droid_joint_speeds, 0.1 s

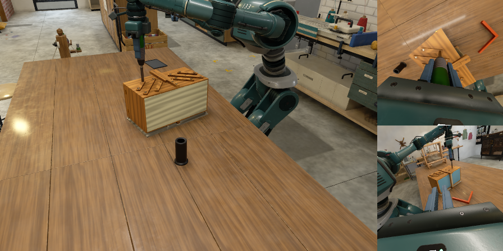R joints 18 54 5 103 -45 82 -59, 411 -253 1073, 10 99 -12, 100 -10 0, 11. L joints 107 34 -96 62 -79 100 8, 575 265 1050, 0 0 -100, -34 -94 0, 31. Torso joints 353. Base. Camera 505 1301 1373, -9 -84 -53, -99 11 0

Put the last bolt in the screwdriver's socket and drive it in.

[0.00, 0.00, -0.01, 0.00, 0.00, 0.00, 0.00, 0.90, -0.03, 0.01, 0.00, 0.01, -0.01, -0.03, 0.00, 0.99, 0.000, 0.000, 0.000, 0.00]
